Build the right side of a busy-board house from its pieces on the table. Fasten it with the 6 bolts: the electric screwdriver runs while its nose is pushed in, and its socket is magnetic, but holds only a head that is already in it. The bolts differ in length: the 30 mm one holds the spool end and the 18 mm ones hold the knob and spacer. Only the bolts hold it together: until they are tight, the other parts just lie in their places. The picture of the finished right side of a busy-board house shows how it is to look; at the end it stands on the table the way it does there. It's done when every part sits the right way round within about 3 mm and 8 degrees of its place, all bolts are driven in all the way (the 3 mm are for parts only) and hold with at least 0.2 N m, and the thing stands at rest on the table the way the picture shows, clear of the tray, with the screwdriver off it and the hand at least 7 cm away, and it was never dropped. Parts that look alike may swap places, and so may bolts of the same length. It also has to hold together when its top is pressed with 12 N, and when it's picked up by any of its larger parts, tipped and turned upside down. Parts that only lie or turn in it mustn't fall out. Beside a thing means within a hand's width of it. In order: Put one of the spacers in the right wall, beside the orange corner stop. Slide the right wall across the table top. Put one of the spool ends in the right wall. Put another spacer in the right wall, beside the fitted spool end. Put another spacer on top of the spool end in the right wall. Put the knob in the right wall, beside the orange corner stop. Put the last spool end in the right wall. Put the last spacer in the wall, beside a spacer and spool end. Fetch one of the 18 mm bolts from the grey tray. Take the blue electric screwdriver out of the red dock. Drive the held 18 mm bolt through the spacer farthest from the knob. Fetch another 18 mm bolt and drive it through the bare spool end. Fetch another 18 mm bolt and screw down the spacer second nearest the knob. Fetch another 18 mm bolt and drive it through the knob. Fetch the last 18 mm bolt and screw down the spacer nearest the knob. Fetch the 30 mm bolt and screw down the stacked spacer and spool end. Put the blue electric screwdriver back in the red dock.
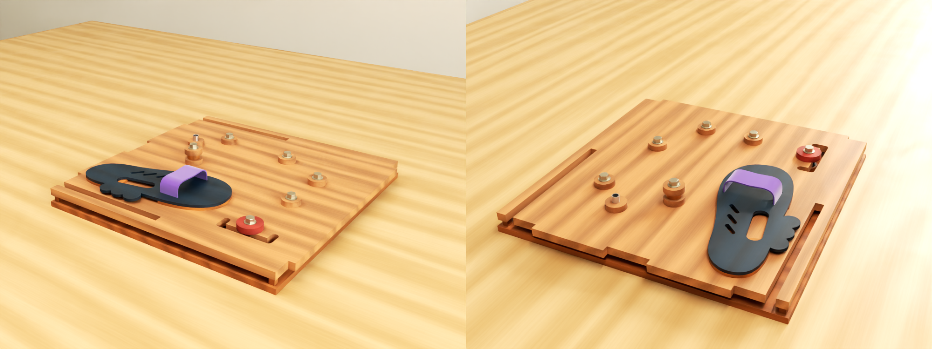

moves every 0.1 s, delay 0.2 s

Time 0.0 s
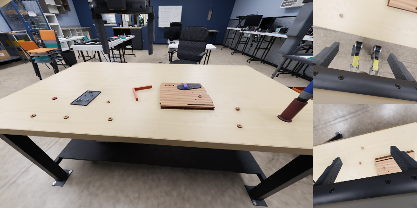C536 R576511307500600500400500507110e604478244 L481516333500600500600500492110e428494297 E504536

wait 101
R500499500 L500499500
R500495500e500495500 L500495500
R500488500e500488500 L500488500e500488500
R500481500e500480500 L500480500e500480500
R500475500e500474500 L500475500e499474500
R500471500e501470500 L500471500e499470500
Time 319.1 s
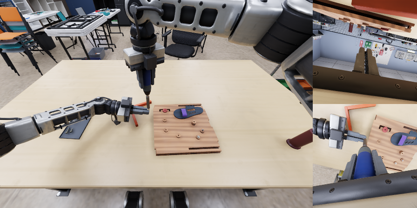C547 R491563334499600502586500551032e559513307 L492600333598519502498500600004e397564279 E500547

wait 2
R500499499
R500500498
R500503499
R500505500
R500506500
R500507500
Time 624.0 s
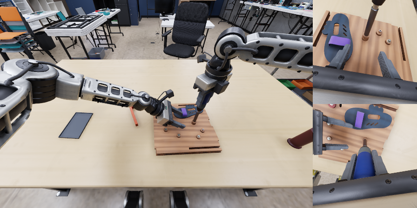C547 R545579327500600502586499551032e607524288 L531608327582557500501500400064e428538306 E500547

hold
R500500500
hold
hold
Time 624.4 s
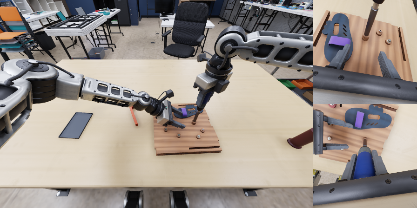C547 R545579327499600502586500551032e607523288 L531608327582557500501499400064e428539306 E500547

hold
hold
hold
hold
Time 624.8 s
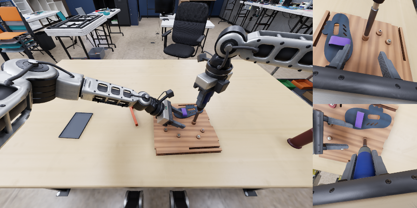C547 R545579327499600502586500551032e607523288 L531608327582557500501499400064e428538306 E500547

hold
hold
hold
R500503500
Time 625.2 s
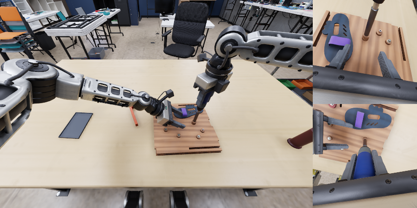C547 R545579327499600502586500551032e607523288 L531608327582557500501500400064e428538306 E500547

R500505500
hold
R500501499
R500499499
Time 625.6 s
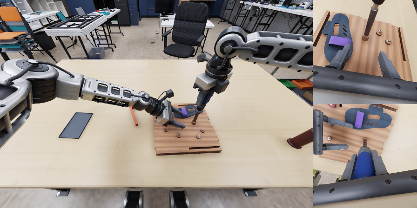C547 R545579327499600502586500551032e607524288 L531608327582557500501500400064e428538306 E500547

hold
hold
hold
hold
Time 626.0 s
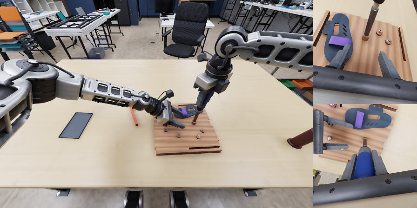C547 R545579327499600502586499551032e607523288 L531608327582557500501499400064e428539306 E500547

hold
hold
hold
hold
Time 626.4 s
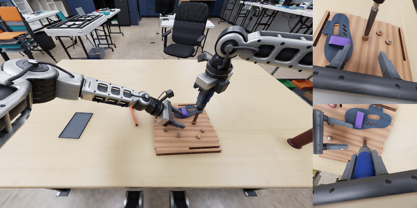C547 R545579327499600502586499551032e607523288 L531608327582557500501499400064e428538306 E500547

hold
hold
hold
hold
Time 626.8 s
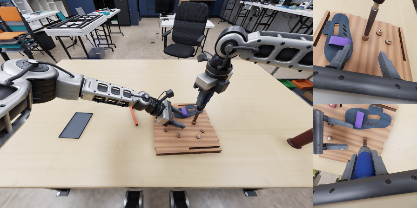C547 R545579327499600502586499551032e607523288 L531608327582557500501500400064e428538306 E500547

R500503500
R499505500
R499504500
R499500500
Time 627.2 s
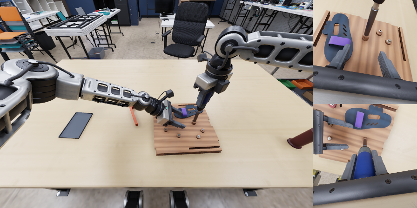C547 R545579327499600502586499551032e607523288 L531608327582557500501500400064e428538306 E500547

R500499500
hold
hold
hold
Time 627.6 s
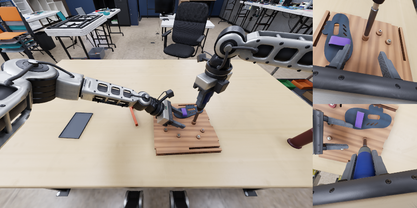C547 R545579327500600502586499551032e607523288 L531608327582557500501500400064e428539306 E500547

hold
hold
hold
hold
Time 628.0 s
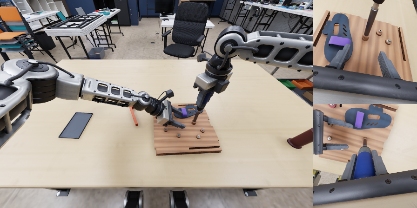C547 R545579327500600502586499551032e607523288 L531608327582557500501499400064e428538306 E500547

hold
hold
hold
hold
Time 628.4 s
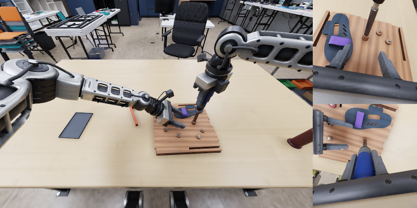C547 R545579327500600502586499551032e607523288 L531608327582557500501500400064e428538306 E500547

hold
hold
R500504500
R500506500
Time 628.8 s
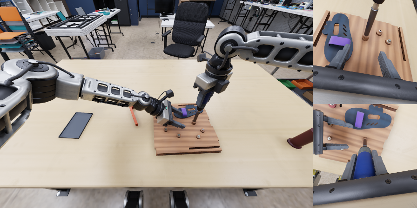C547 R545579327500600502586499551032e607523288 L531608327582557500501500400064e428538306 E500547

R500503500
R500499500
Re501496499
hold
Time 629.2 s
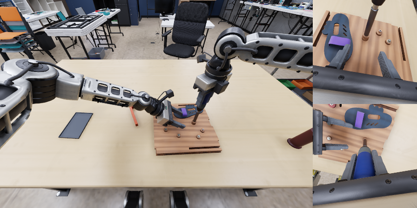C547 R545579327500600502586499551032e607524288 L531608327582557500501500400064e428538306 E500547

hold
hold
hold
hold
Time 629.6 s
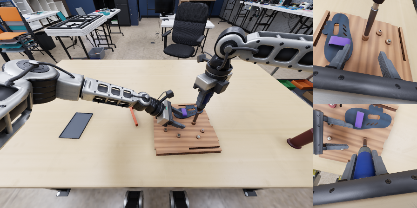C547 R545579327499600502586499551032e607523288 L531608327582557500501499400064e428539306 E500547

hold
hold
hold
hold
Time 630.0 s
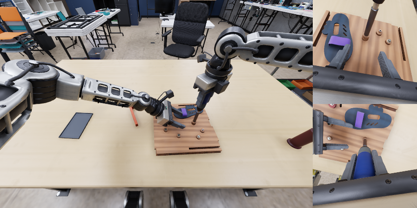C547 R545579327499600502586499551032e607523288 L531608327582557500501499400064e428539306 E500547

hold
hold
hold
hold
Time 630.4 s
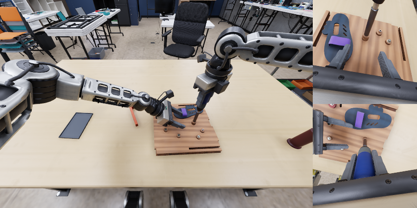C547 R545579327499600502586499551032e607523288 L531608327582557500501500400064e428539306 E500547

hold
hold
hold
hold
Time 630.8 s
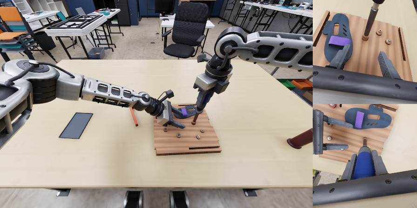C547 R545579327499600502586499551032e607523288 L531608327582557500501500400064e428539306 E500547

hold
hold
hold
hold
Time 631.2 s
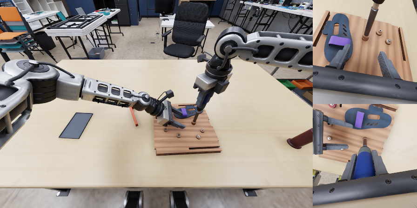C547 R545579327499600502586499551032e607523288 L531608327582557500501500400064e428539306 E500547

hold
hold
hold
hold
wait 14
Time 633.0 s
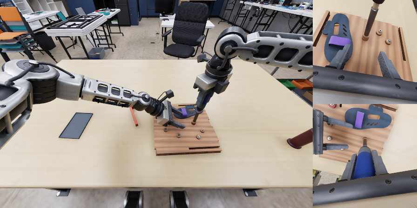C547 R545579327499600502586499551032e607523288 L531608327582557500501500400064e428539306 E500547

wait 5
R500502500
R500505499
R500506499
R500502500
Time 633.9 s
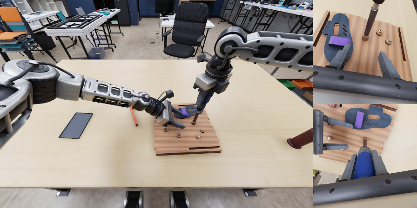C547 R545579327499600502586499551032e607523288 L531608327582557500501500400064e428539306 E500547

R500499500
R500499500
hold
hold
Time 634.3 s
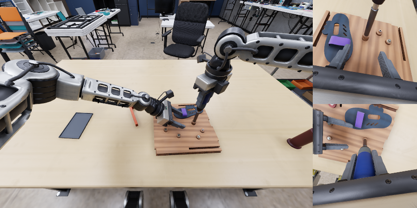C547 R545579327499600502586499551032e607523288 L531608327582557500501500400064e428539306 E500547

hold
hold
hold
hold
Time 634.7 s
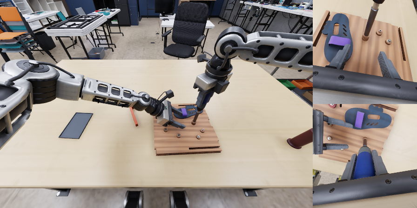C547 R545579327499600502586499551032e607523288 L531608327582557500501499400064e428539306 E500547

hold
hold
hold
hold
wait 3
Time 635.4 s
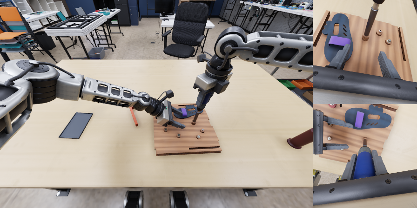C547 R545579327499600502586499551032e607523288 L531608327582557500501500400064e428539306 E500547

hold
hold
hold
hold
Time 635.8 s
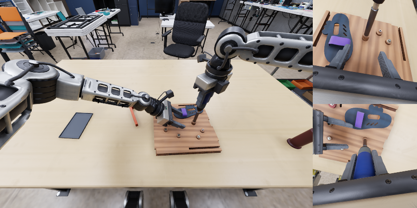C547 R545579327499600502586499551032e607523288 L531608327582557500501499400064e428539306 E500547

hold
hold
hold
hold
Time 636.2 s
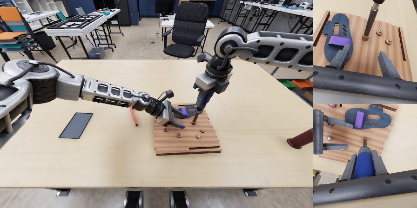C547 R545579327499600502586499551032e607523288 L531608327582557500501499400064e428539306 E500547

hold
hold
hold
hold
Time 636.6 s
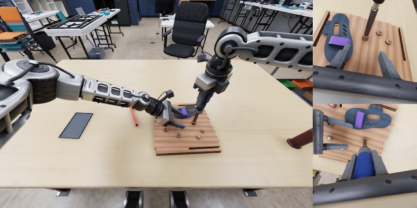C547 R545579327499600502586499551032e607523288 L531608327582557500501499400064e428539306 E500547

hold
hold
hold
hold
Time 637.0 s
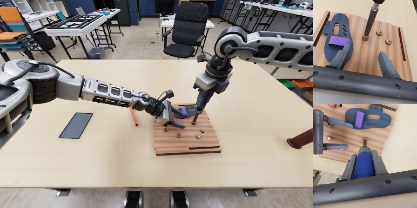C547 R545579327499600502586499551032e607523288 L531608327582557500501499400064e428539306 E500547

hold
hold
hold
hold
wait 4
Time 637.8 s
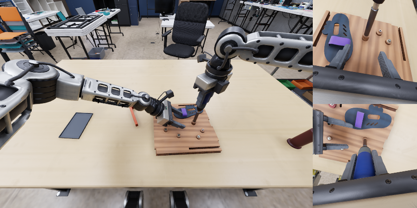C547 R545579327499600502586499551032e607523288 L531608327582557500501499400064e428539306 E500547

hold
hold
hold
hold
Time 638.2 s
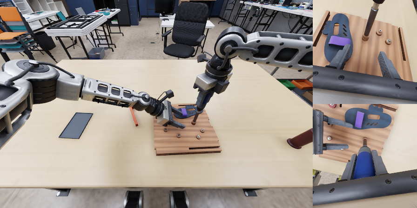C547 R545579327499600502586499551032e607523288 L531608327582557500501499400064e428539306 E500547

hold
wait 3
R500500500
R500497500
R500493500
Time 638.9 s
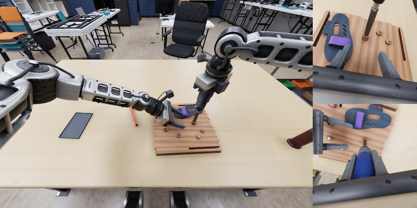C547 R545579327499600502586499551032e607523288 L531608327582557500501499400064e428539306 E500547

R501487499
R501482498
R501485498
R500489498
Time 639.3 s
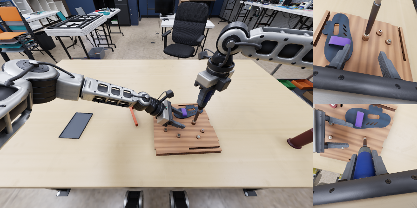C547 R545576327499600502586500551032e607522288 L531608327582557500501499400064e428539306 E500547

R500494499
hold
R500499500
hold
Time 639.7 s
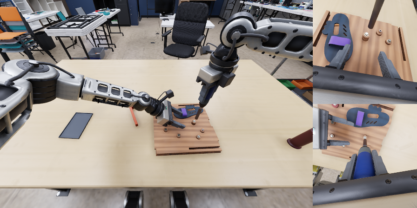C547 R546572326499600502586500551032e607520287 L531608327582557500501499400064e428539305 E500547

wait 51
R504496499 L495497500
R512489498 L485492500
R524484496 L473486501500500501500
R538483492 L460479501500500504500
R550486489 L454477501500500509500
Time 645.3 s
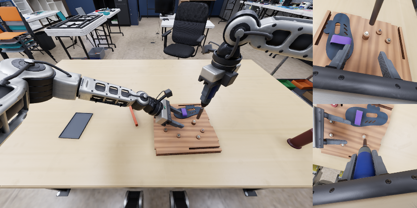C547 R548570326499600502586500551032e609520286 L528607327582557500501499400064e426537305 E500547

R555489488 L454482501500500515500
R557492488499500500500 L455488502500501519500
R558493489 L455490502500501520500
R557492488 L454490501499500520500e506453487
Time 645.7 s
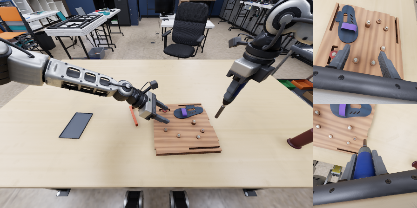C547 R567565322499600502586500551032e620521272 L510598327574567501501500400064e416520302 E500547

R554492486 L454490501499500521500e503462485
R553493485 L453491501500500521500e499471485
R554493486 L451493501500500521500e495478486
R555494488 L450493501500500521500e492485488
